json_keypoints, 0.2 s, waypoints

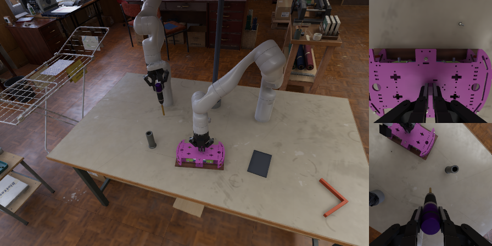R 317 -228 1091, 0 0 -100, 64 -77 0, 31. L 459 42 835, 0 0 -100, -19 98 0, 7. Camera 1136 250 1712, -66 -28 -69, -32 94 -8
{"right": {"points": [317.4, -227.7, 1211.1, 300.4, -208.6, 1091.1, 333.4, -247.9, 1091.1]}, "left": {"points": [459.5, 41.5, 954.8, 456.6, 55.2, 834.8, 461.8, 28.6, 834.7]}}

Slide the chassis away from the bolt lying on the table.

{"right": {"points": [317.7, -227.6, 1211.9, 306.0, -214.8, 1091.9, 328.3, -241.4, 1091.9]}, "left": {"points": [461.9, 41.7, 955.7, 458.3, 62.9, 835.9, 466.2, 22.4, 835.6]}}
